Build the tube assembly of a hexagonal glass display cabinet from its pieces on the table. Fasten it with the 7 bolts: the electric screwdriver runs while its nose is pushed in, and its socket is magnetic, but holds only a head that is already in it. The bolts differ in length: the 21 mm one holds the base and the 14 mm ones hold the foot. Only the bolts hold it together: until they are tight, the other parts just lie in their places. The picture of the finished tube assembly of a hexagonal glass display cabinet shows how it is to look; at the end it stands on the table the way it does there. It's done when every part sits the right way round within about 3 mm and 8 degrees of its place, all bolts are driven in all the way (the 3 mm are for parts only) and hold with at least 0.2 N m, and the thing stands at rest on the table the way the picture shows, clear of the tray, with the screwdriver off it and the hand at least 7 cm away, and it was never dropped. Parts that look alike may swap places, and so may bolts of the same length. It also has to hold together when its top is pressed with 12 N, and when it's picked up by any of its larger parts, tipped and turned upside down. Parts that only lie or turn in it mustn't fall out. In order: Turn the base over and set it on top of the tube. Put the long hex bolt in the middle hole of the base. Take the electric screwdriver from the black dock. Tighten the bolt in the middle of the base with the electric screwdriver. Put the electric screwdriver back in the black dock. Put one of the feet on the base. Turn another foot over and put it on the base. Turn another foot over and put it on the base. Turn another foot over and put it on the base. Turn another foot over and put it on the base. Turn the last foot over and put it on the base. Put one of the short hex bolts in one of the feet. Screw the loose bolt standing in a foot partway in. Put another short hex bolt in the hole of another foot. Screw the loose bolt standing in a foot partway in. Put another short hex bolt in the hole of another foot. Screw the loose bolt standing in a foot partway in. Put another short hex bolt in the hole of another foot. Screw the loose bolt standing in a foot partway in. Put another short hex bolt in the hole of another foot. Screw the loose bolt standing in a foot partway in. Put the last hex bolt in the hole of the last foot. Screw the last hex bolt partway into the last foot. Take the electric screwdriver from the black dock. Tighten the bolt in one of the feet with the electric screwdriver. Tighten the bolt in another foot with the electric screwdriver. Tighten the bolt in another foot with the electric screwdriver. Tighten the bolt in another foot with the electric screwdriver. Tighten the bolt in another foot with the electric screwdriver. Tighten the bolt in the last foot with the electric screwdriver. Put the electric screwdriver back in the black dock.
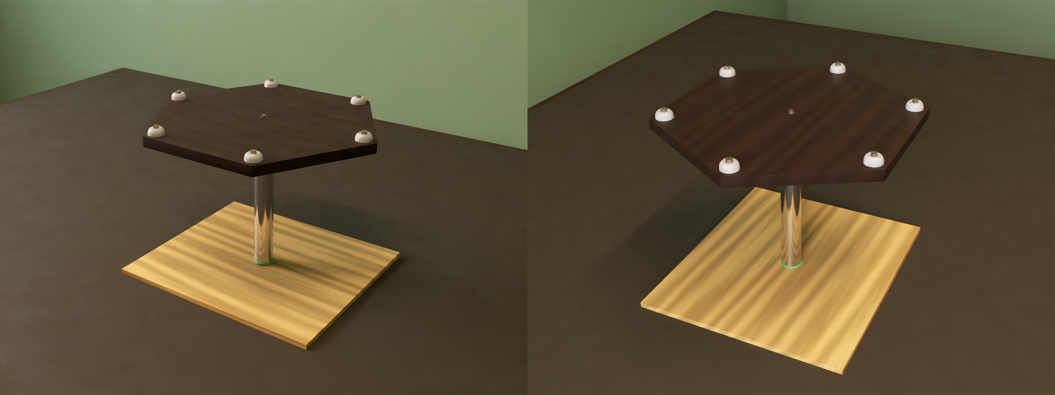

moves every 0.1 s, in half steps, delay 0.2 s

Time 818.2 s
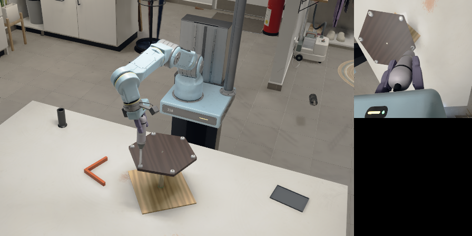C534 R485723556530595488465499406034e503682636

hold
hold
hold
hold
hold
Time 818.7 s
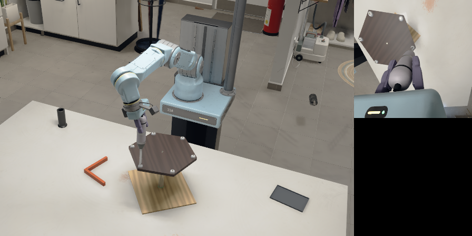C534 R485723556530595488465500406034e503682636

R500500500
R500504500
R498510499
R498512499
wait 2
R500508500
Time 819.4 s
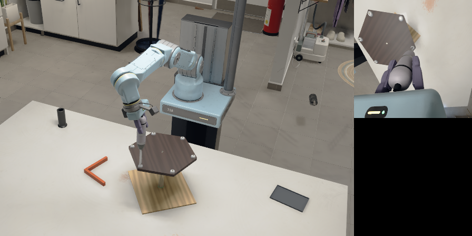C534 R485724556530595488465500406034e503682635

hold
R500508500
hold
R500510500
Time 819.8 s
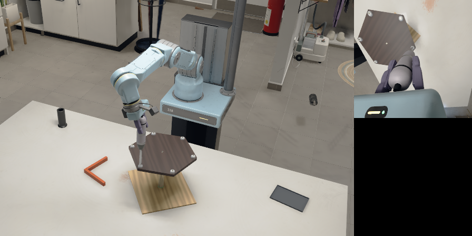C534 R485724556530595488465499406034e503682636

hold
hold
hold
hold
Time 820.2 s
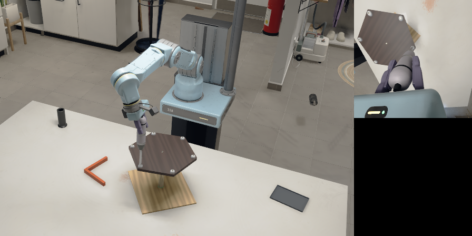C534 R485725556530595488465499406034e503682636

R499508497503500499500
hold
R500510500
hold
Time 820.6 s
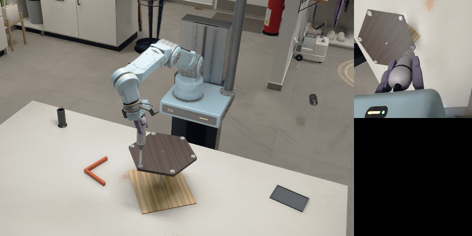C534 R485724556530595488465499406034e503682635

hold
R500510500
R500510500
hold
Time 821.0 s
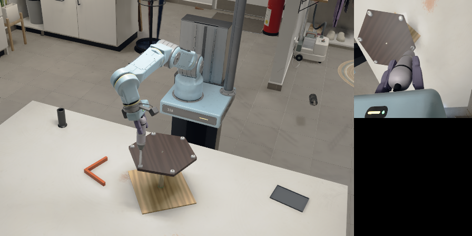C534 R485725556530595489465500406034e503682635

hold
R500510500
hold
R500510500
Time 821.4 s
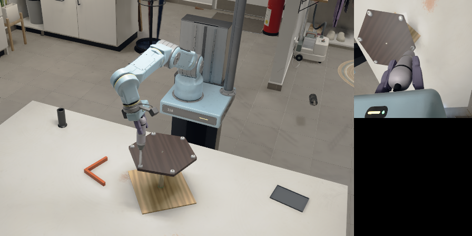C534 R485725556530595489465500406034e503682635

hold
R500510500
hold
R500510500
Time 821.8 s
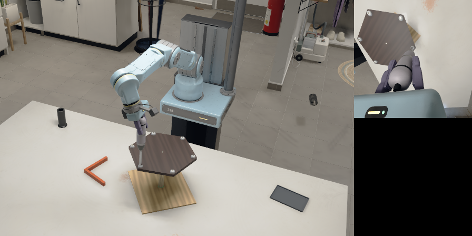C534 R485725556530595489465500406034e503682635

hold
R500510500
hold
R500510500
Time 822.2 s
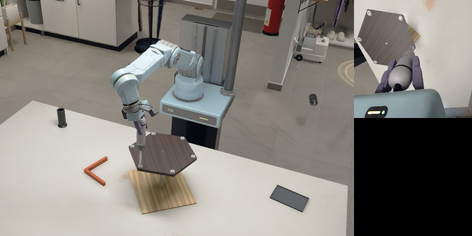C534 R485725556530595489465500406034e503682635

hold
hold
R500510500
hold
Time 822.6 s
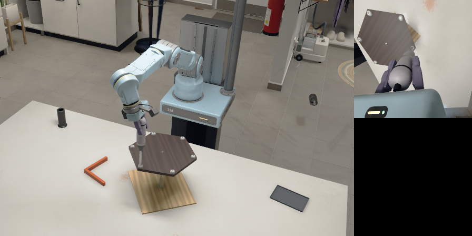C534 R485725556530595489465500406034e503682635

R500510500
hold
hold
R500510500
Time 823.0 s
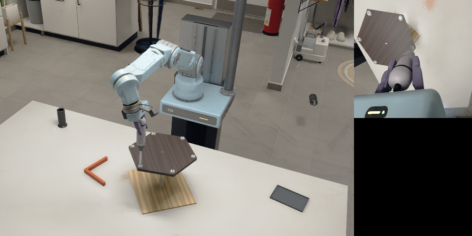C534 R485725556530595489465500406034e503682635

hold
hold
hold
hold
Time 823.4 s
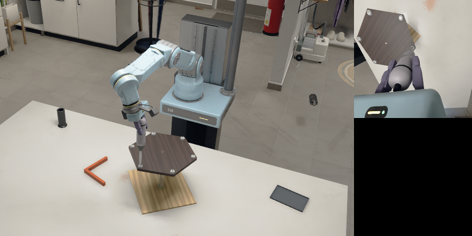C534 R485726556530595489466500406034e503682635

hold
hold
hold
R500512500
hold
R500510500
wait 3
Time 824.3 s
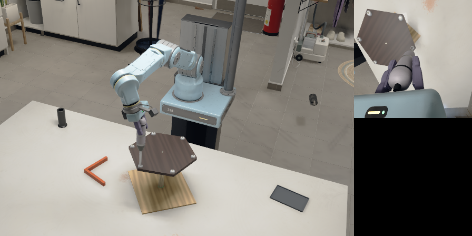C534 R485726556530595488465500406034e503682636

hold
hold
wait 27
R501508503500500500500
R503506506497500501500
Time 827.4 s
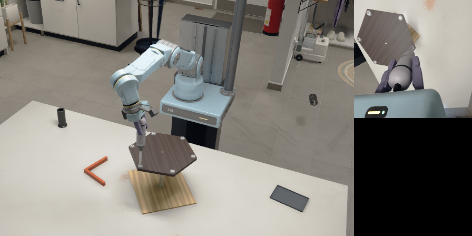C534 R485726556530595488465500406034e503682636

R504504509495500502500
R505502512494500503500
R505502516491500504500
R506504519489500503500
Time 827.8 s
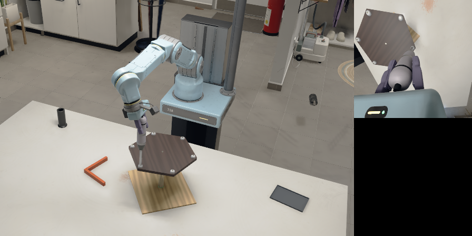C534 R485725557529594485465496406034e505678638

R506504519489500503500
R507504517491500504500
R507504517491498504500
R506506519489498503500
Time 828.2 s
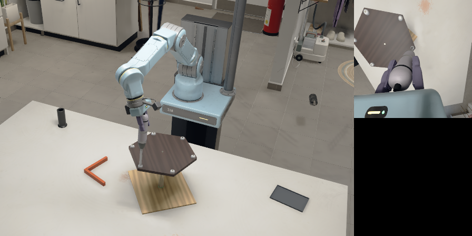C534 R486725561527593476465486407034e508667645

R506506519489500503500
R507506517489500503500
R507508517491500504500
R507508517489500503500
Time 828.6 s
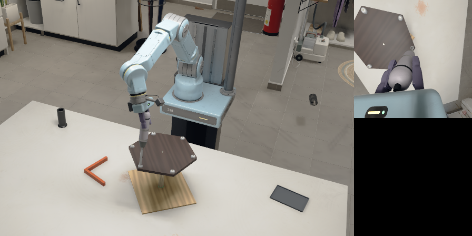C534 R487725565524591467466476409034e510660652

R506508519489500503500
R507506517491500504500
R505504516492500502500
R504502514494500503500
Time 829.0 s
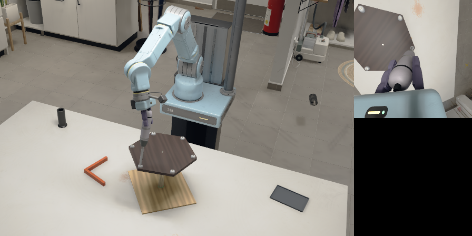C534 R489726569521589459467467412034e512654658

R503498511495500502500
R502492505
R501486503500500500500
R501484503
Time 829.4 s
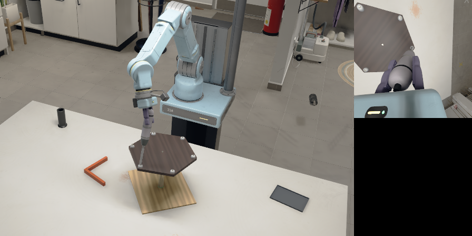C534 R490726572519587454468461414034e513650663

R500488500
R499492502
R498490504502500501500
R488486509505500498500
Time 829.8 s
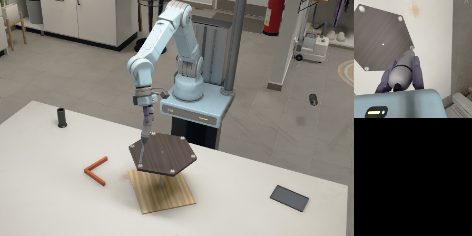C534 R490724572519587454468461414034e513650664

R472484521515500494500
R454486534524500493500
R439490545534500491500
R436494547535500490500
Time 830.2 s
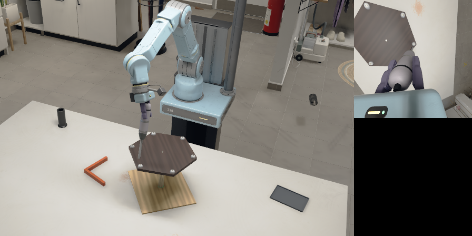C534 R486721575521590461467469411034e513650664

R440500543533500490500
R454504534524500493500
R473506520516500495500
R488506509508500498500
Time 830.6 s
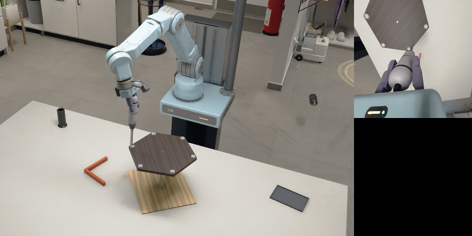C534 R473720585528595484466494406034e505655660

hold
hold
hold
hold
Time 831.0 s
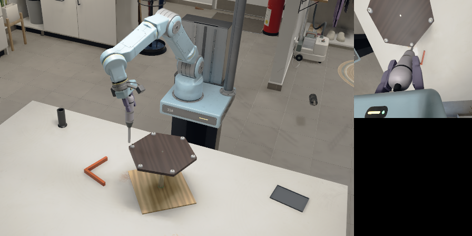C534 R471721587530595489466500406034e502658658

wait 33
R499498502
hold
hold
hold
hold
hold
hold
hold
hold
hold
hold
hold
hold
hold
hold
hold
hold
hold
hold
hold
hold
hold
hold
R502498501
R504498500
R507500499
R508500498
R508500498
R508500498
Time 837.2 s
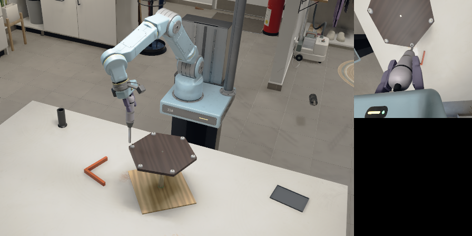C534 R471722587530595489466500406034e503657658

R507500499
R507502499
R505504498
R503504499
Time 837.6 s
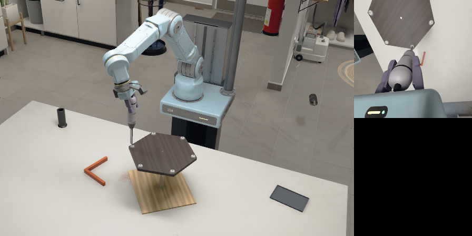C534 R473722586530595489466500406034e503657658

R502504501
R500498500
hold
hold
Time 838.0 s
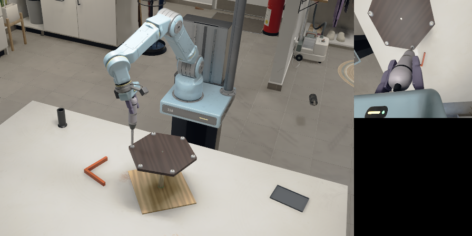C534 R474723586530595489466499406034e504657658

hold
hold
hold
hold
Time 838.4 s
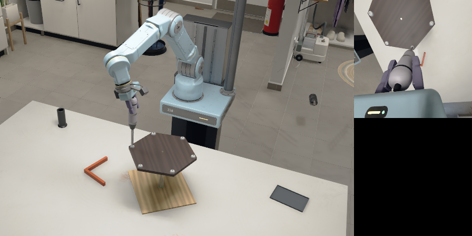C534 R474723586530595489466500406034e504657657

R499500502
R500504500
R500506500
R500508500
R500508500
hold
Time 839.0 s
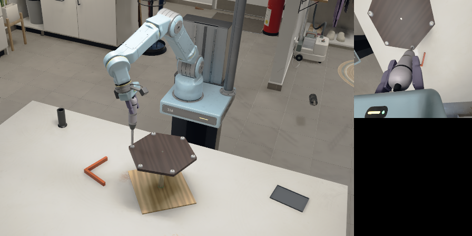C534 R474723586530595489466500406034e504657657

hold
R500508500
R500508500
hold
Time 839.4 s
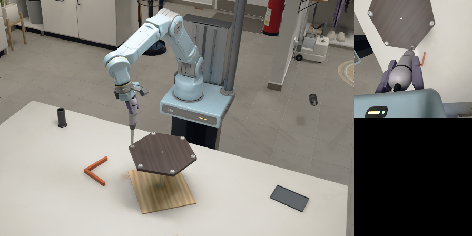C534 R474724586530595489466500406034e504657657

R500506500
R500508500
hold
hold
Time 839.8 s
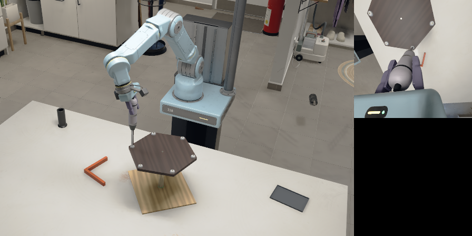C534 R474724586530595489466500406034e504657657

R500508500
hold
hold
R500508500
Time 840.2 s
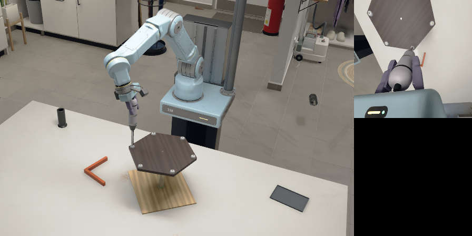C534 R474724586530595489466500406034e504657657

hold
hold
R498508499
hold
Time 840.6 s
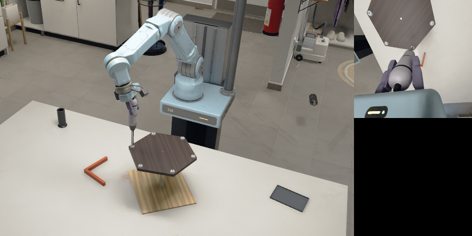C534 R474724586530595489466500406034e504657657

R500508500
R500508500
R500508500
hold
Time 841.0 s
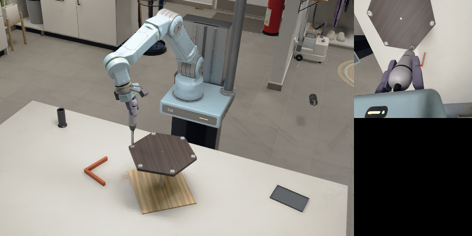C534 R474725586530595489466500406034e504658657

R500510500
hold
hold
hold
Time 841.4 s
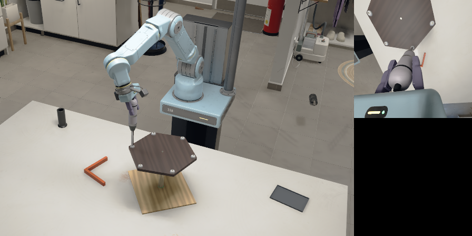C534 R474725586530595489466500406034e504657657

hold
hold
hold
hold
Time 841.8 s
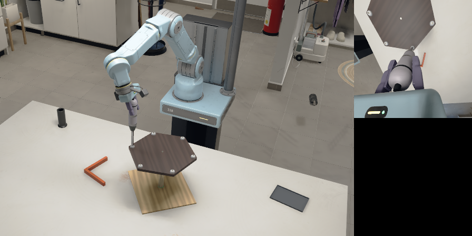C534 R474725586530595489466500406034e504658657

R500510500
hold
hold
hold
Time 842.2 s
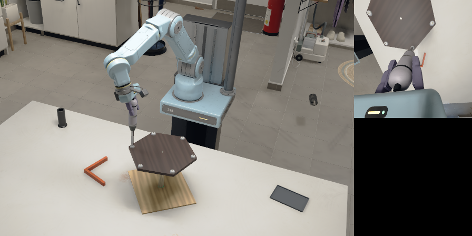C534 R474725586530595489466500406034e504658657

hold
hold
hold
hold
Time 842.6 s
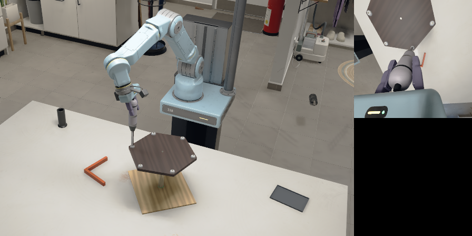C534 R474725586530595489466500406034e504658657

hold
R500510500
hold
hold
